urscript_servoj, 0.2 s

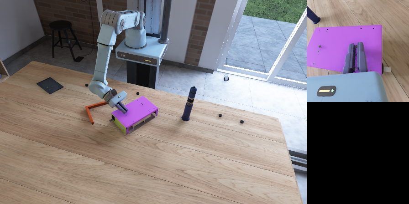R joints -2 67 -7 90 78 79 4, 674 149 91, 32 87 -38, 94 -34 0, 6. Torso joints 568. Base. Camera 1325 427 825, -71 -14 -69, -26 96 7
servoj([-0.0420, 1.1679, -0.1148, 1.5628, 1.3671, 1.3819, 0.0715])
rq_move(234)
set_torso([0.568])
set_base([0.000, 0.000, 0.0000])

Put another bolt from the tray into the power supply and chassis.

servoj([-0.0414, 1.1740, -0.1137, 1.5597, 1.3689, 1.3810, 0.0683])
rq_move(255)
